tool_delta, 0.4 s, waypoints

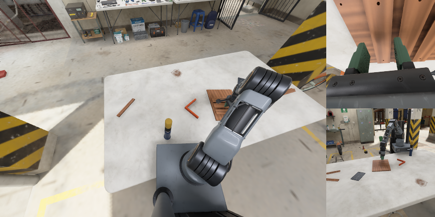R 484 668 440, 13 99 0, -12 1 99, 48. Base. Camera 733, 0 83 55, 100 0 0

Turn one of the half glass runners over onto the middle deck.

R580507470504497447476
